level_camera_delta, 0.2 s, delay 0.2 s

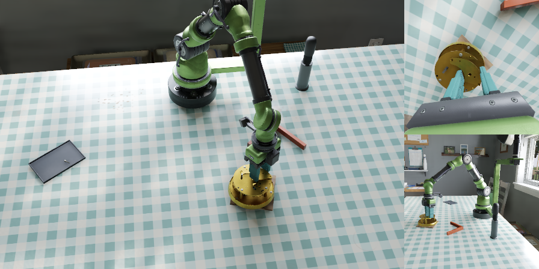R 161 1139 830, 0 100 -1, 72 1 69, 39. Camera 1974, 0 76 65, 100 0 0

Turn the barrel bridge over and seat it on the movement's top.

R500501500500499500515
